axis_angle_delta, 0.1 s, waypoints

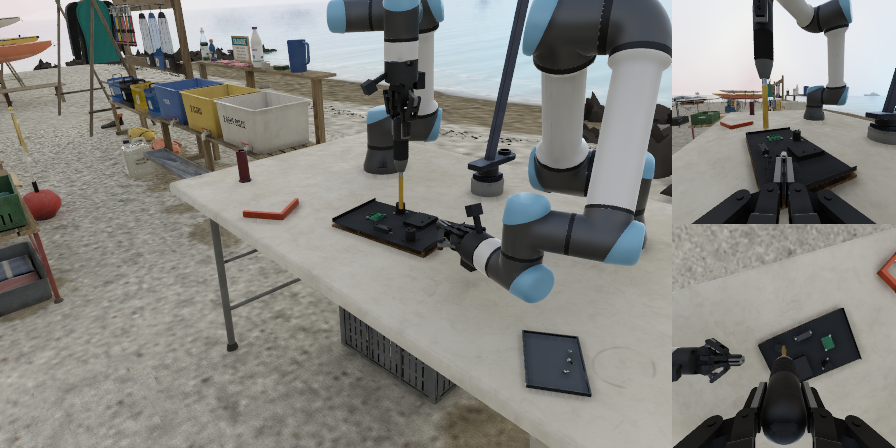R 456 77 311, 0 -1 -100, -26 -97 1, 36. L 454 218 95, -25 -97 0, -97 25 0, 2. Camera 1263 898 590, -54 -73 -41, -79 61 -6

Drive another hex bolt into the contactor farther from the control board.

right position: 0.1 5.0 2.0; rotation: 0.96 0.23 0.18 0.4; gripper: 2.1
left position: -0.1 0.0 0.1; rotation: 0.95 0.29 0.09 0.7; gripper: 0.2
